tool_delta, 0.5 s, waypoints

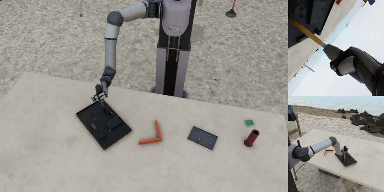R -287 949 796, -77 22 -60, 60 -4 -80, 0, tips 12 32 101, 17 37 103, 5 36 101, -11 38 103. Base. Camera 1125, -1 76 65, 100 1 0

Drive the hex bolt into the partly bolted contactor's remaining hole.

R500503494500500500500t502516494i497476484m499498498r500501500 B500500500
